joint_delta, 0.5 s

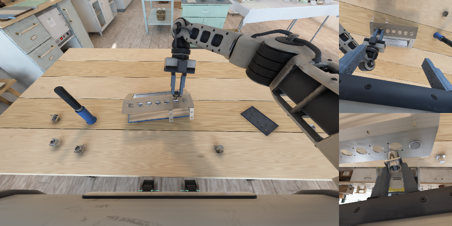R joints 83 5 -88 48 -68 108 -142, 453 -30 166, -56 8 -82, 10 -98 -16, 24. L joints 136 12 -93 63 -51 115 -121, 400 52 528, 0 0 -100, 0 100 0, 110. Torso joints 398. Base. Head 0 55. Camera 112 0 500, 57 0 -82, 0 -100 0

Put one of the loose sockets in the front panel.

R494501497498496495495477 B500500500
